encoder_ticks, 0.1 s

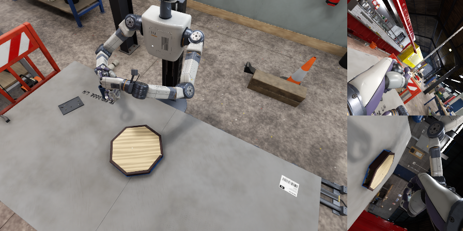R joints 29 42 -32 112 77 -30 -107, 608 -107 190, 95 26 -19, -26 97 0, 0, tips 18 39 106, 19 51 108, 7 45 63, -10 43 56, -22 41 51. L joints 62 10 -36 77 114 -48 32, 589 -107 429, -51 -86 5, -85 50 -15, 0, tips 36 -65 102, 20 -35 72, 6 -33 72, -9 -28 68, -21 -28 67. Torso joints 629. Base. Camera 1071 446 1048, -51 -17 -84, -38 92 5
2374,2525,1683,3317,2924,1704,836,0,18,39,106,19,51,108,7,45,63,-10,43,56,-22,41,51,2758,2164,1633,2920,3345,1498,2414,0,36,-65,102,20,-35,72,6,-33,72,-9,-28,68,-21,-28,67,629,0,0,2048

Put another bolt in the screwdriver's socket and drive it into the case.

2374,2525,1683,3318,2924,1703,836,0,18,42,104,20,47,105,7,45,63,-10,43,56,-21,41,51,2755,2117,1611,2908,3333,1508,2404,0,34,-72,98,22,-43,54,5,-44,56,-10,-41,54,-23,-40,46,629,0,0,2048
